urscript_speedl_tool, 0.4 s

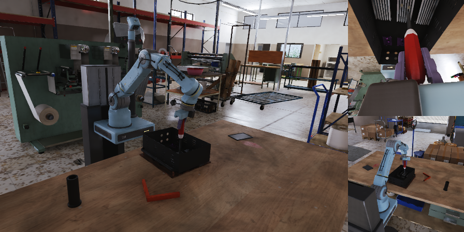R 57 353 1066, -18 98 10, -51 0 -86, 27. Base. Camera 559, 1 28 96, 100 -4 0

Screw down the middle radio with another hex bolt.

speedl(in_tool([-0.010, -0.001, -0.039, 0.00, 0.00, 0.00]), a=5)
rq_move(254)
set_base([0.000, 0.000, 0.000])
